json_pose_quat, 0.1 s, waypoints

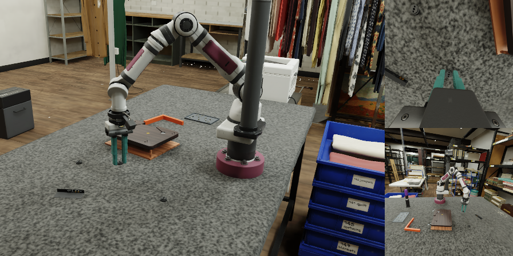R 345 246 54, 1 1 -100, -58 -81 -2, 20. Camera -286 1144 587, 36 -86 -36, -92 -40 4
{"arm": {"position": [0.345, 0.246, 0.054], "rotation": [0.007, -0.952, 0.304, -0.003], "gripper": 0.020}}

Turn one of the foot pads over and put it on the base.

{"arm": {"position": [0.349, 0.179, 0.087], "rotation": [0.004, -0.978, 0.208, -0.006], "gripper": 0.000}}
